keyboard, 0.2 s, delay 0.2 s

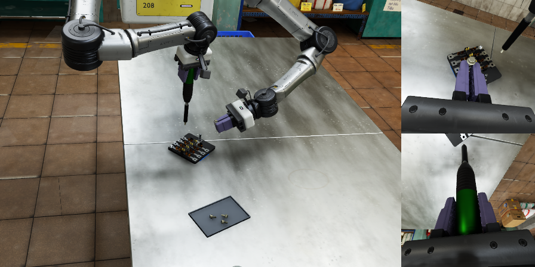R 15 610 1163, -14 96 23, -85 0 -52, 31. L 128 762 1118, -87 36 -35, -37 0 93, 4. Base. Camera 867, 5 58 81, 100 -9 0

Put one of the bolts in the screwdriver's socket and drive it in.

R> f20 w1 x31 L> a1 f12 x4
